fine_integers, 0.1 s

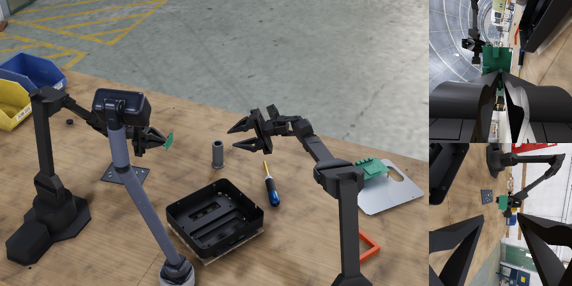R 393 -3 245, -24 91 -34, -8 33 94, 47. L 371 232 169, 13 -99 -4, -13 2 -99, 4. Camera -810 -521 1282, 70 34 -63, 42 -91 -2
39275,-347,24464,3139,-24327,-17084,4727,37088,23241,16922,-2996,22437,-21735,376

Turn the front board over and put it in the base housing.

39168,50,24374,3126,-24316,-17081,4766,37183,19006,18126,-2413,21003,-22534,105
